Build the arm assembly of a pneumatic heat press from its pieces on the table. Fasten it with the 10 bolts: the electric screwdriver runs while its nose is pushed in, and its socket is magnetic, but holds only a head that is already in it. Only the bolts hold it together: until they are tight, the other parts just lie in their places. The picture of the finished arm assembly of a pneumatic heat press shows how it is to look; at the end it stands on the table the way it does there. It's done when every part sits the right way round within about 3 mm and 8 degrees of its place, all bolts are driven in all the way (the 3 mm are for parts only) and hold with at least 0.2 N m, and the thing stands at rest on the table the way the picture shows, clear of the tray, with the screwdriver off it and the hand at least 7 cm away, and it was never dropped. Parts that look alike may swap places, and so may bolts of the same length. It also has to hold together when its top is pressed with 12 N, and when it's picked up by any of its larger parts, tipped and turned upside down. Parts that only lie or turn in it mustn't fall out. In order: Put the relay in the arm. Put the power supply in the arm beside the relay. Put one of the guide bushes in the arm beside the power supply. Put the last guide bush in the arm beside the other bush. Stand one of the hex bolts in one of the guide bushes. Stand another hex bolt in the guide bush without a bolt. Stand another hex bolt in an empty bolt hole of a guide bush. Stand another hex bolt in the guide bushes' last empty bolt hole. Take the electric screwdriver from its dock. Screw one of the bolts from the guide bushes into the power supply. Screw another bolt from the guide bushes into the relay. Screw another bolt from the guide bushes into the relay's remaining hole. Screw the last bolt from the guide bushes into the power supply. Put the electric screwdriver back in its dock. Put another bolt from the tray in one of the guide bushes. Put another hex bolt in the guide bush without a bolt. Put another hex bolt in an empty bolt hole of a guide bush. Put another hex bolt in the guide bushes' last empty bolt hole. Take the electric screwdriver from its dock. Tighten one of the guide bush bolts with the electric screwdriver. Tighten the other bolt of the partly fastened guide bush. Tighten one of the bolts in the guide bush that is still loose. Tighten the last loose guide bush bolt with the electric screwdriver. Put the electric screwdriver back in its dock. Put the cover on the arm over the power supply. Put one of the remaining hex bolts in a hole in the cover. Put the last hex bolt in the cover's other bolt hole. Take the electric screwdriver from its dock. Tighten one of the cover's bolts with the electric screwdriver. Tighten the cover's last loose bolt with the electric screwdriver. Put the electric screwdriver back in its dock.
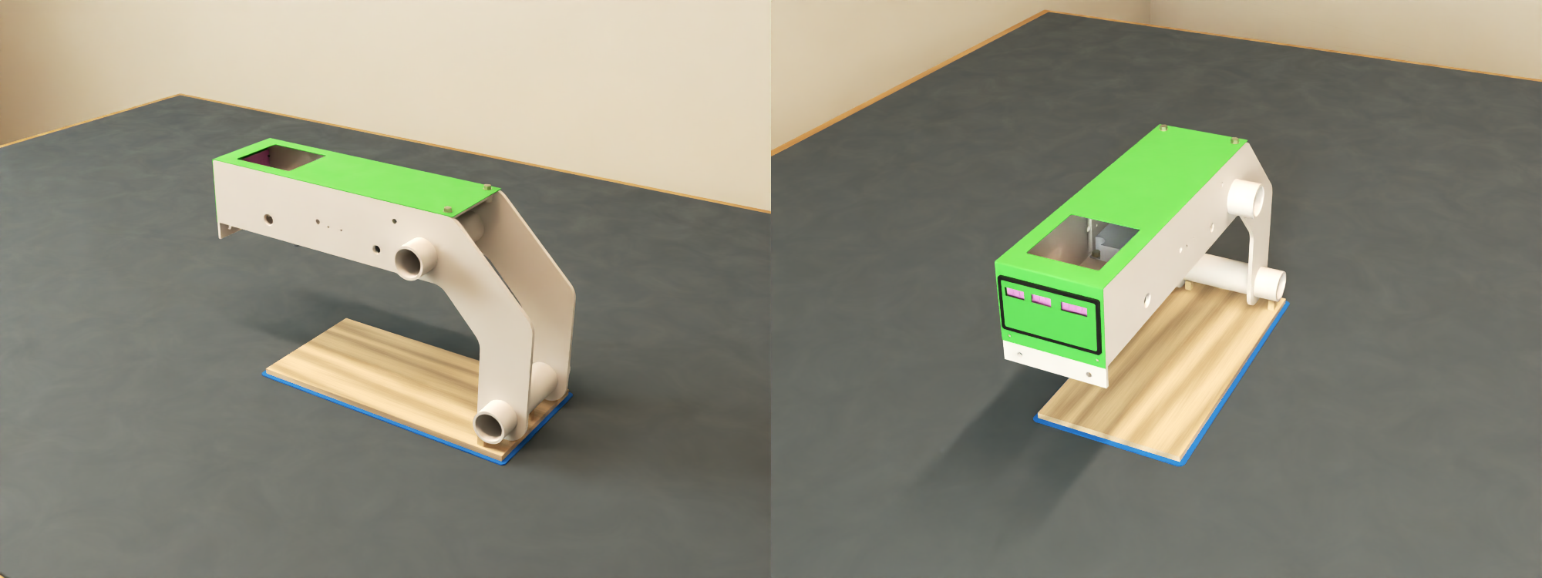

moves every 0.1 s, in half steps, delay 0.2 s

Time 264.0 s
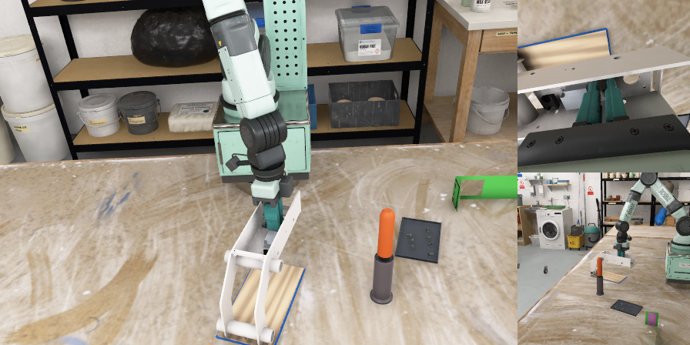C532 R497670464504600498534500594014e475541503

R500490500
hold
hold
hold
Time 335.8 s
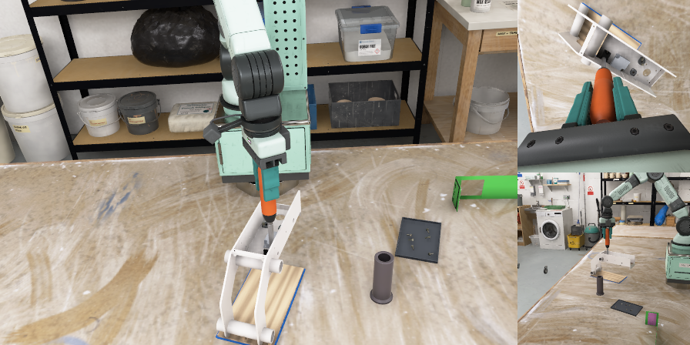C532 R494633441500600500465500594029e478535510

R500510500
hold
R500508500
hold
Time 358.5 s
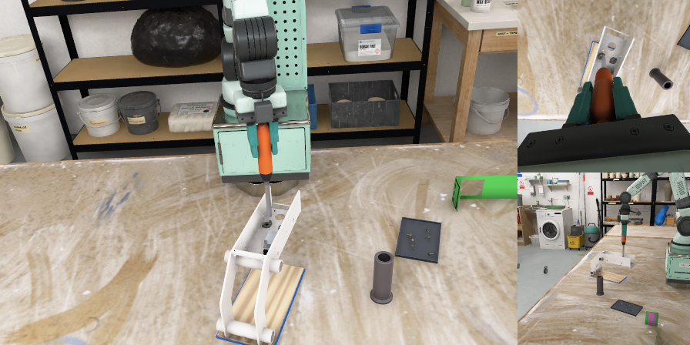C532 R494627468500600499600500503029e485522535

R500502500500578500500
R500502500500578500500
R500500500500578498500
R502500500500576498500
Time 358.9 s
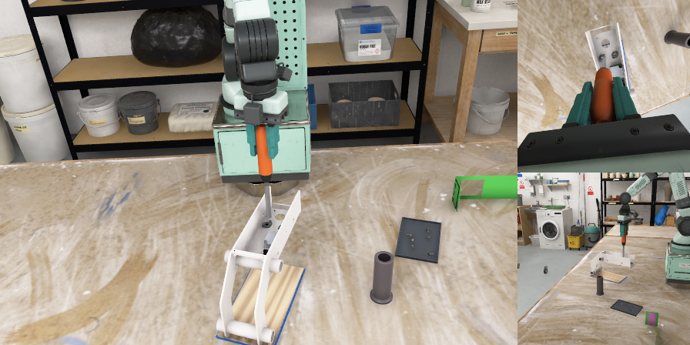C532 R494628468499600499585500447029e486522535

R500502500500574500500
R500502500500574500500
R500502500500572500500
R500502500500570500500
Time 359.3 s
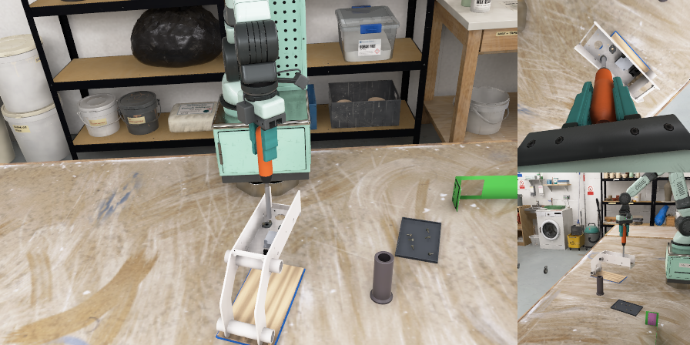C532 R494629468499600500544500410029e487523534

R500500500500566500500
R500500500500562500500
R500500498500558500500
R500502498500556500500
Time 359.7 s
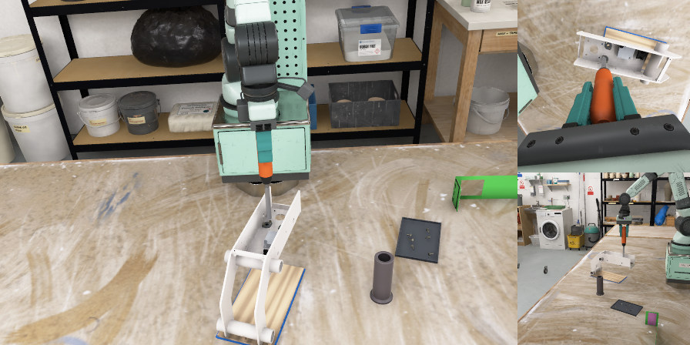C532 R494629468499600500495500400029e489523534

R500500500500552500500
R500500500500548500500
R500500500500542500500
R500500500500538502500
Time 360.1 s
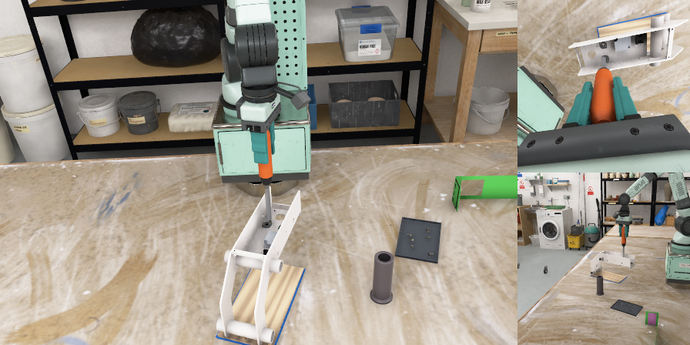C532 R494630468500600500458500409029e490523534

R500500500500532502500
R500500500500528500500
R500500500500522500500
R500500500500518500500
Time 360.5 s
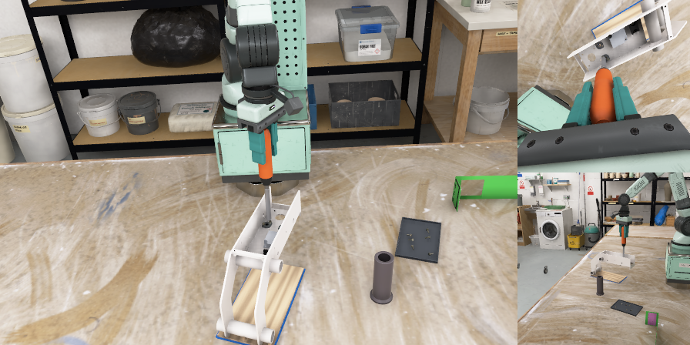C532 R494630468499600501436500423029e491523533

R500500500500512500500
R500498500500506500500
R500498500
hold
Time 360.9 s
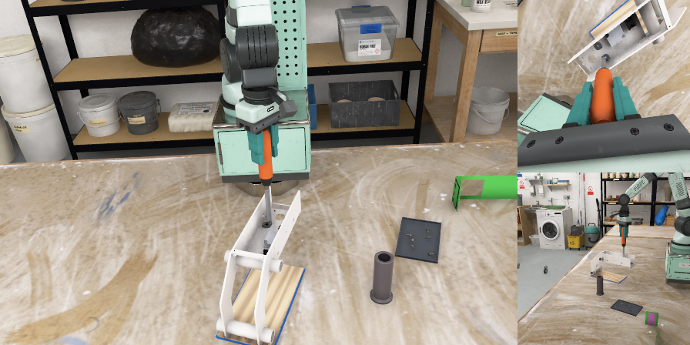C532 R494630468499600501429500429029e491523533

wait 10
R502500500
hold
R502502502
hold
R500502500
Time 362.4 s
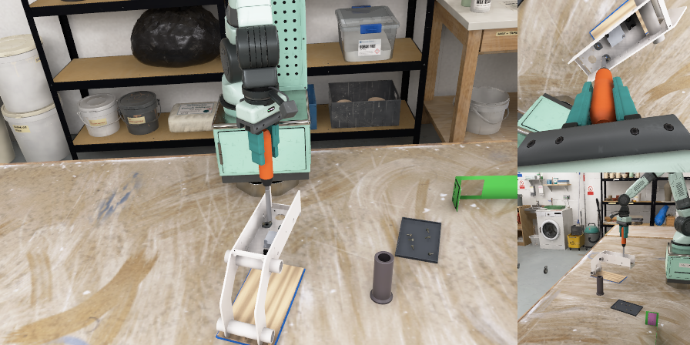C532 R494631468499600501429500429029e491523533

R500504498
R500506500500502500500
hold
R500498500500500500500
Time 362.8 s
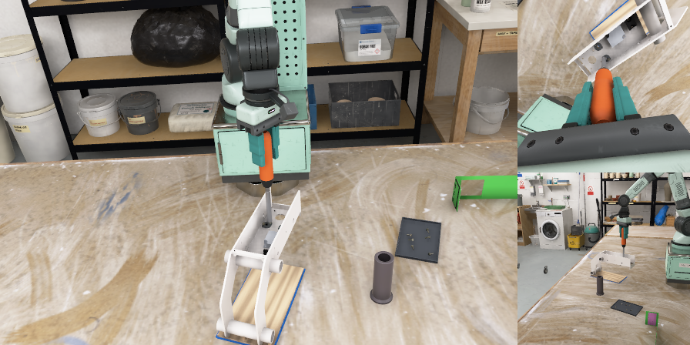C532 R494631468499600501429500430029e491523532

hold
hold
hold
hold
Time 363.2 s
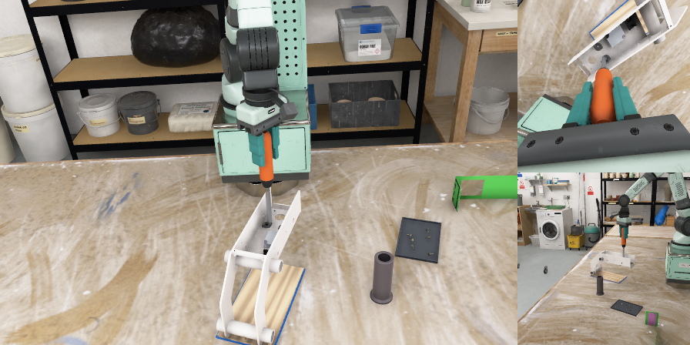C532 R494631468499600501429500430029e491523532

hold
R500498502
R500500504
R498500504
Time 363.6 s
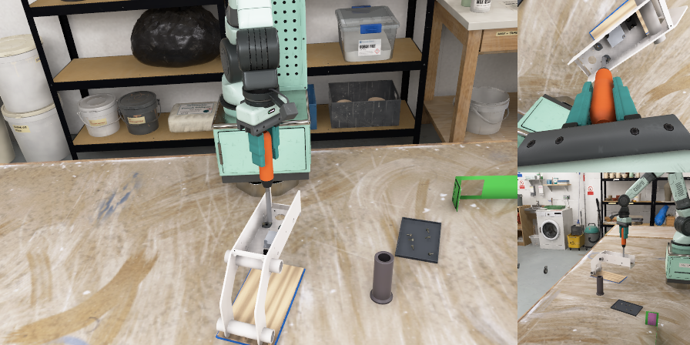C532 R494631468499600501429500430029e491523533

R498502502
R496502498
R498502496
R500500496
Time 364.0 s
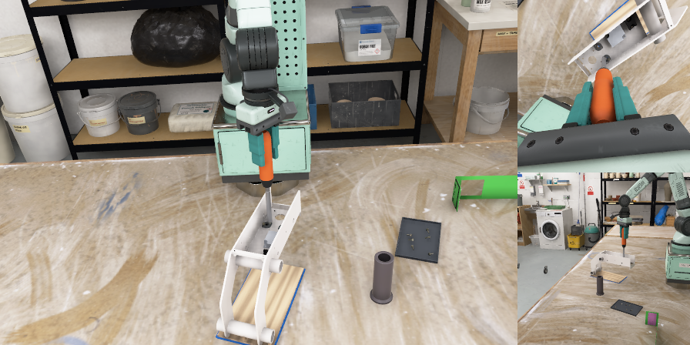C532 R494632468500600500429500430029e491523533

R504500498
R504500498
R504500500
R504500504
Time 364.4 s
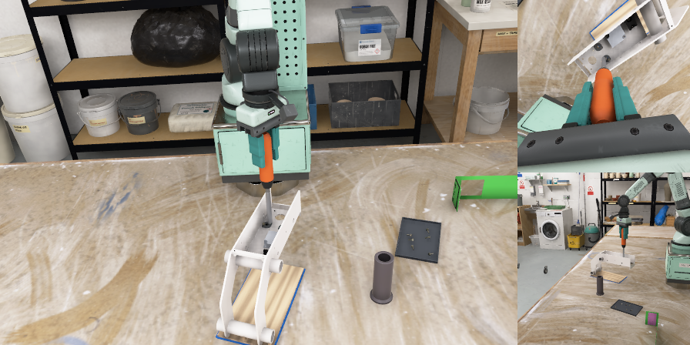C532 R494632468499600501429500430029e492524532

R503500506
R501500506
R498500504
R496502502
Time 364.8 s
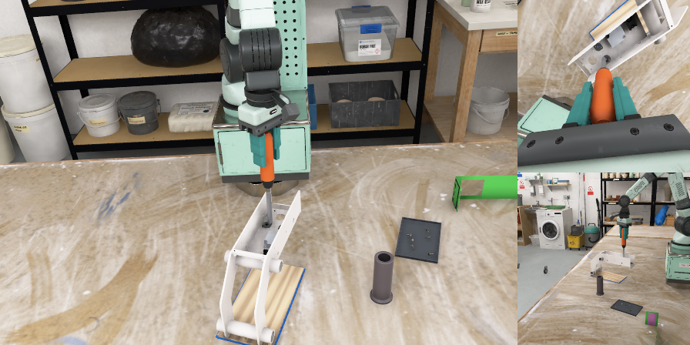C532 R494632468498600500429499430029e492523533

R498502500
R500500498502488500500
R502500498502454500500
R500502500502422500500
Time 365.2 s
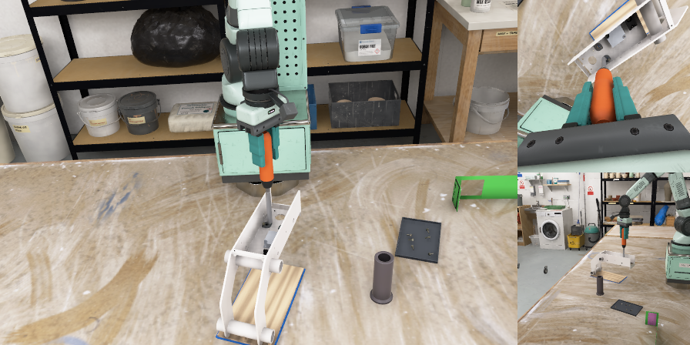C532 R494632468499600500431499427029e491523533

R500502500502410500500
R500500500502406498500
R500500500502404498500
R500500500502406500500
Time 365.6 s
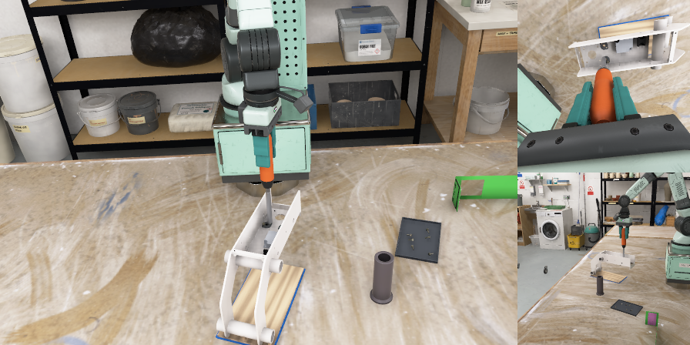C532 R494632468499600500487500401029e489523532

R500500500502420500500
R500500500500458498500
R500500500500488500500
hold
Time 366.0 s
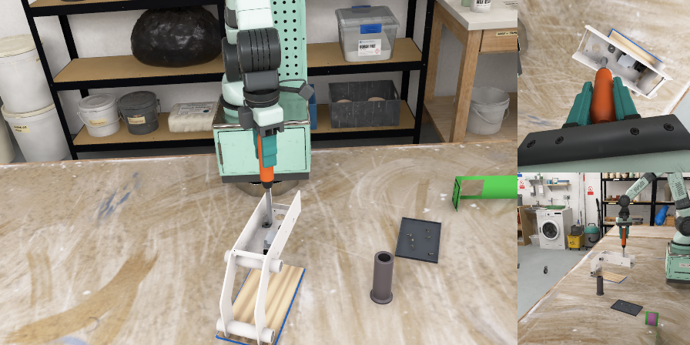C532 R494632468499600500540501408029e488523532

R500500500
hold
R500500502500498500500
R500500502498496500500
R500500502498492498500
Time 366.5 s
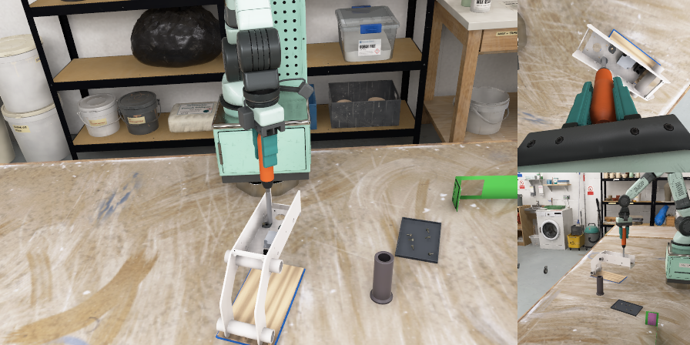C532 R494632468499600500541501409029e488523532

R500500500500486498500
R500500500500480500500
R500500500500474500500
R500500500500468500500
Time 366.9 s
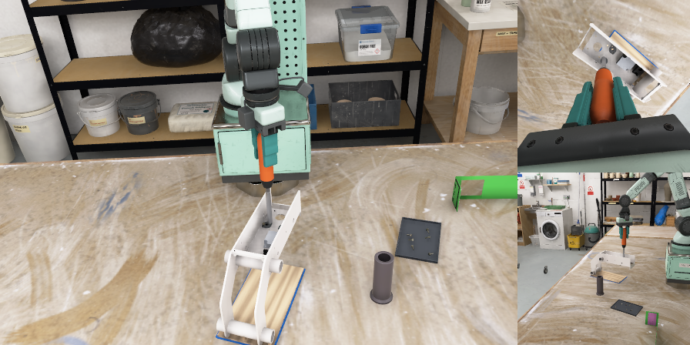C532 R494632468499600500550500413029e488523533

R500500500500464500500
R500500500500458500500
R498500500500454498500
R500500500500450500500
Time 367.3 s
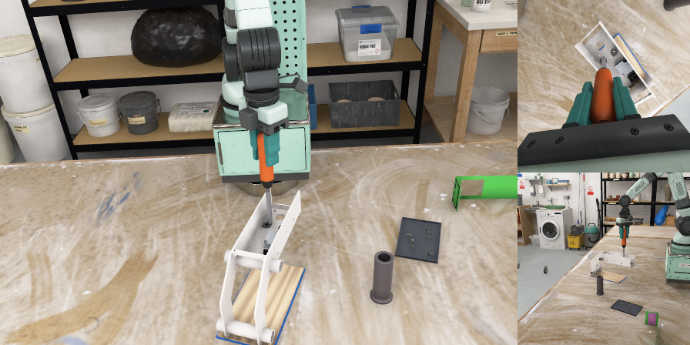C532 R494632468499600500571500430029e487523533

R500500500500448500500
R500500500500442500500
R500500500500438500500
R500500500500436500500
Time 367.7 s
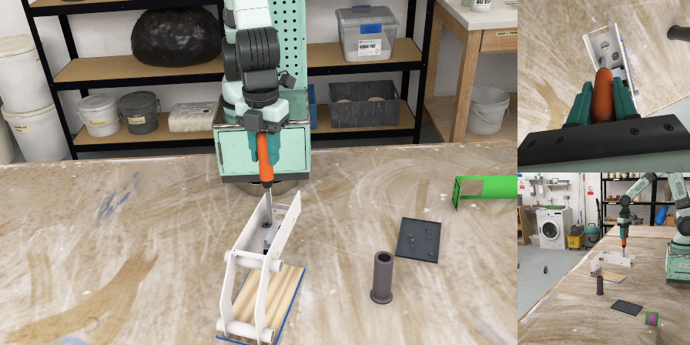C532 R494632469499600500593500463029e486523533

R500500498500434498500
R500500498500428498500
R502500500500426500500
R502500500498424498500
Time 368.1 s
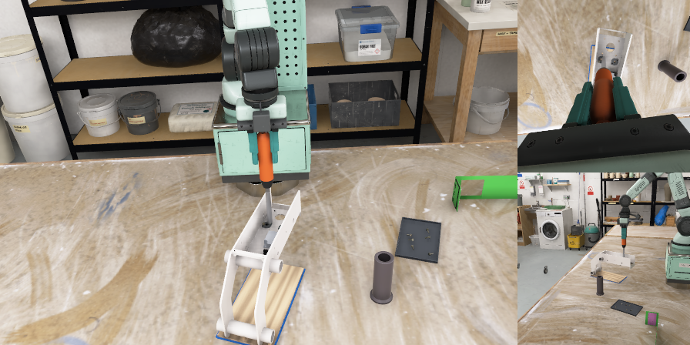C532 R494632468500600500599500512029e484523532

R500500500500426498500
R500500500500426498500
R502500500500422498500
R502500500500422498500
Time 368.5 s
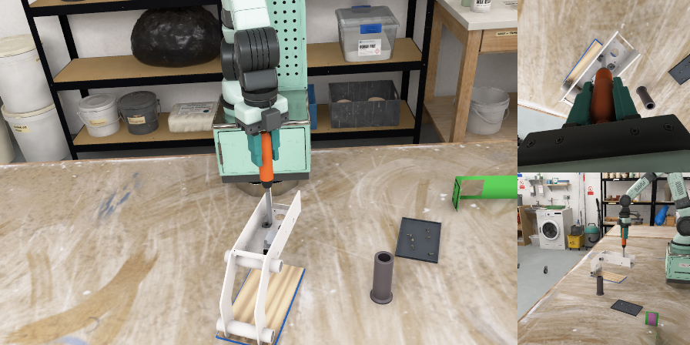C532 R494632468500600500578500563029e482523532

R502500500500424498500
R502500500500426498500
R502500500500426498500
R502500500500428498500
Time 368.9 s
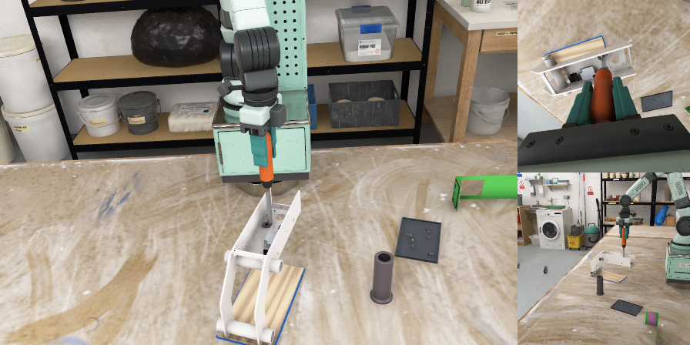C532 R494632468500600500531500595029e481523532

R500500500502428496500
R502500500502432498500
R502500500500434498500
R502500500502438498500
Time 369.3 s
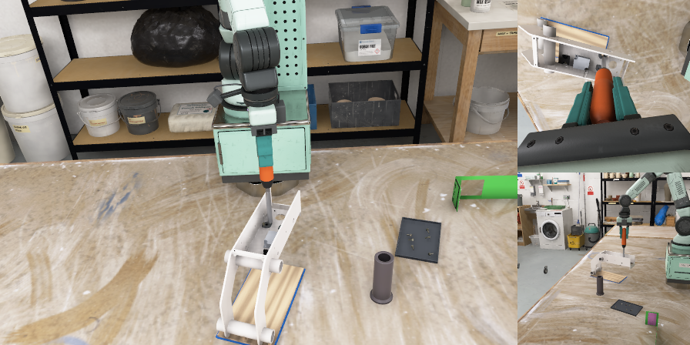C532 R494632468500600500479500598029e479524531

R502500500502442498500
R502500500500446498500
R500500500502452496500
R500500500502456496500
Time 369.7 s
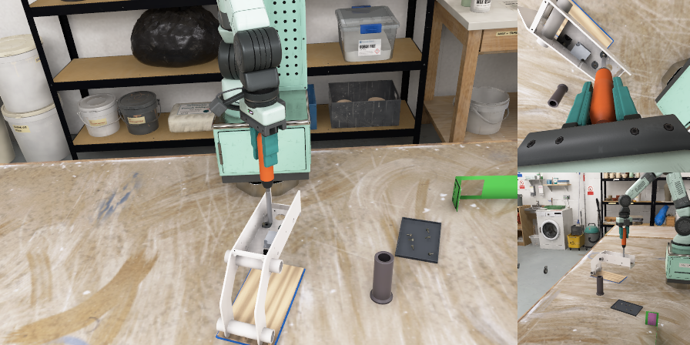C532 R494632468499600500439500579029e477524531

R502500502500460498500
R502500502500466498500
R502500500502470498500
R500500500502474498500
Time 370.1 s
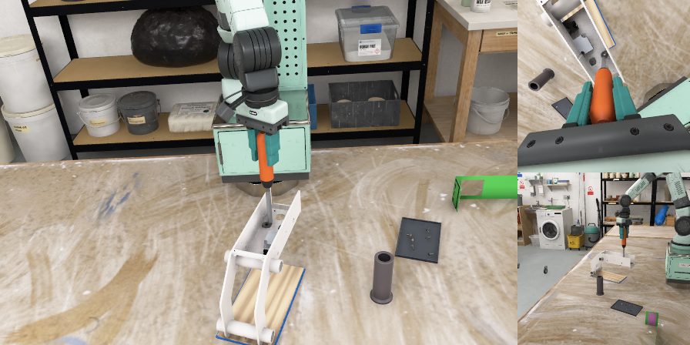C532 R494632468499600500418500558029e476524531

R502500500502480498500
R502500500502486498500
R502500500502492498500
R500500502
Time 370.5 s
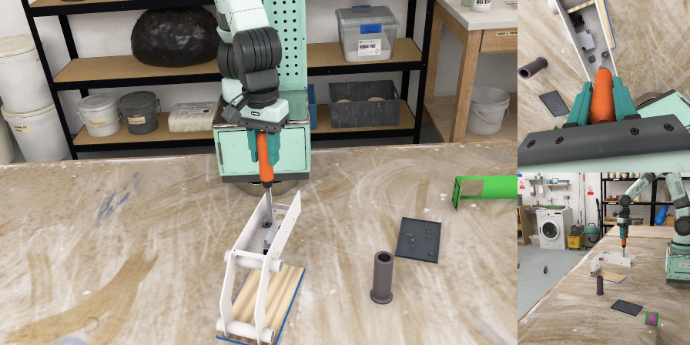C532 R494632468499600501410499544029e475524530

hold
hold
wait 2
R502496500
R502486500
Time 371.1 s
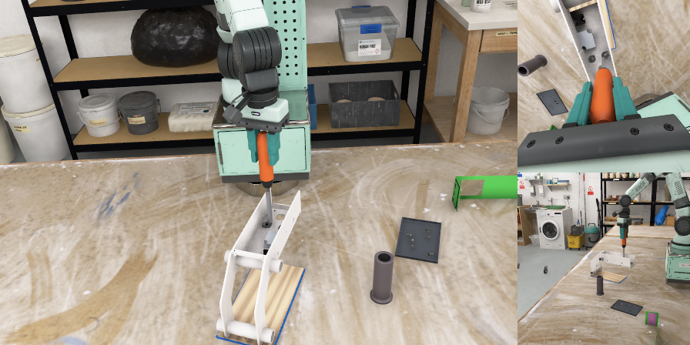C532 R494632468500600500410500543029e475524531

R502474500
R500462500500500498500
R500462500
R500478500
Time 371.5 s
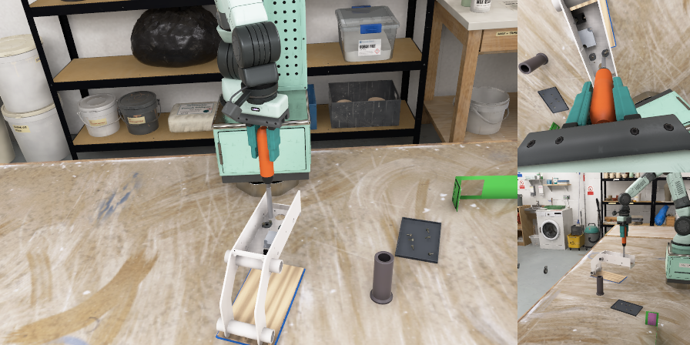C532 R494627468501600501410500543029e475523533

hold
hold
hold
hold
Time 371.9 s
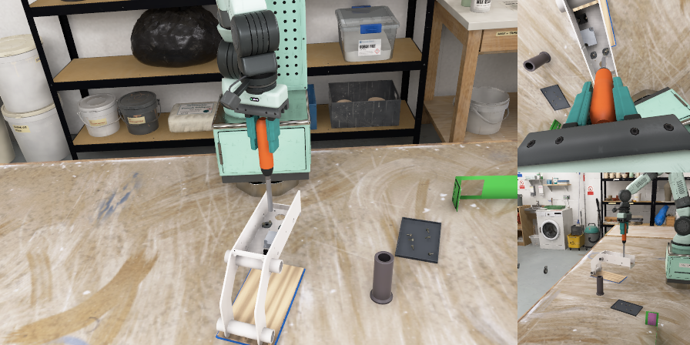C532 R494625468501600501410500543029e476523535

hold
hold
hold
hold
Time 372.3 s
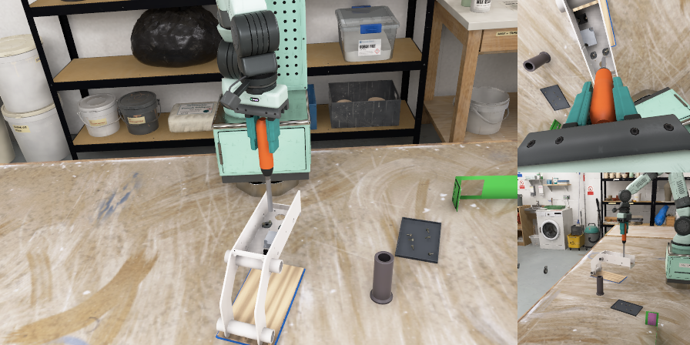C532 R494625468501600501410500543029e476523535

hold
hold
R500498500500504500500
R500500500500508500500
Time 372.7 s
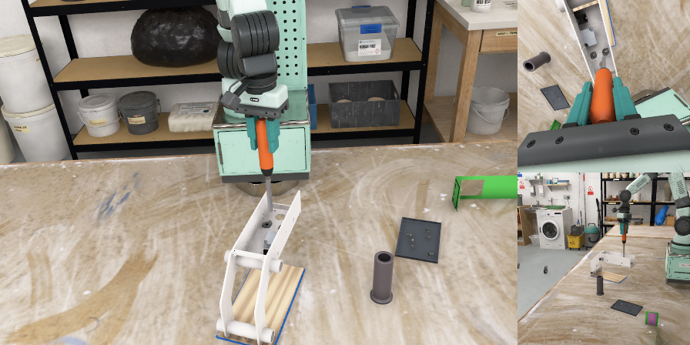C532 R494625468501600501410500543029e476523535

R500500500500512500500
R500500500500516500500
R500498500500522500500
R500498500500526500500
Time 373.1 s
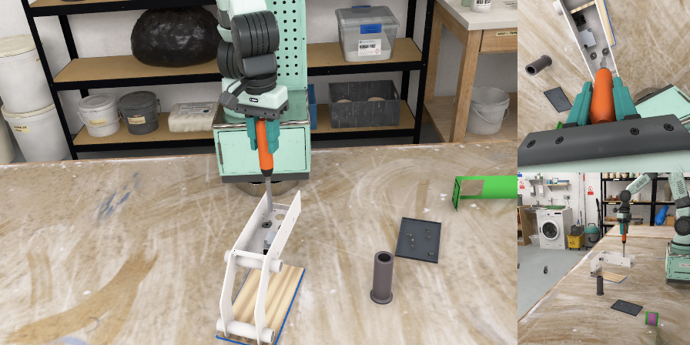C532 R494625468501600501414500551029e476523535

R500500500500530500500
R498500500500534500500
R498500500500538500500
R500500500500544500500
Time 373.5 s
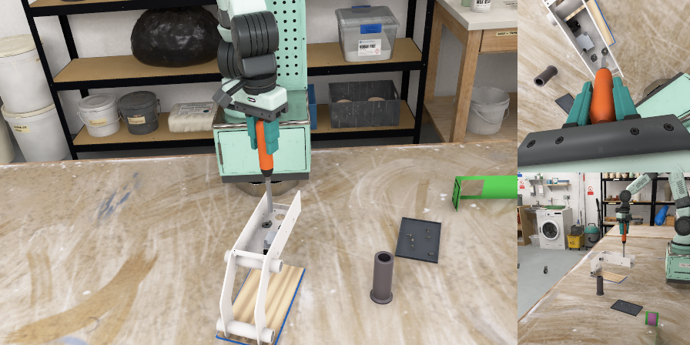C532 R494625468501600501427500568029e477523535

R502500500500548500500
R500500500500550500500
R500500500500554500500
R500502500500558500500
